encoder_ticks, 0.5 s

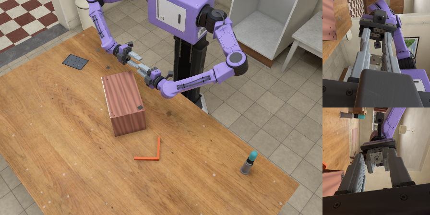R joints 71 54 85 114 13 -35 -33, 427 19 1052, 0 100 -1, -27 1 96, 38. L joints 89 57 69 103 25 -62 -23, 456 61 1058, -14 -99 -5, -27 -1 96, 23. Torso joints 789. Base. Camera 1186 779 2122, -46 -37 -81, -62 78 0
2862,2660,3017,3344,2197,1649,1677,38,3066,2696,2827,3218,2331,1344,1781,23,789,0,0,2048

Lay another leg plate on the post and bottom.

2861,2623,3015,3358,2179,1735,1650,32,3066,2696,2827,3219,2330,1344,1781,20,789,0,0,2048
